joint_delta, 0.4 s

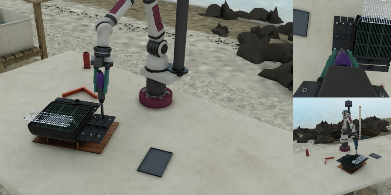R joints 2 9 114 -4 51 -46, 386 15 219, 23 10 -97, 43 -90 0, 29. Camera 1178 902 839, -68 -55 -49, -64 77 1

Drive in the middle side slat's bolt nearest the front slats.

R500502504503493500471
